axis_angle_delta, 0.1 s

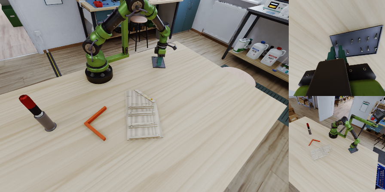R 123 411 32, 7 -5 -100, -80 59 -9, 13. Camera 703 -203 584, -50 44 -74, 59 80 8

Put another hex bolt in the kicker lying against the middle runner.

position: -0.1 0.0 -0.8; rotation: -0.51 -0.85 -0.13 2.5; gripper: 0.9
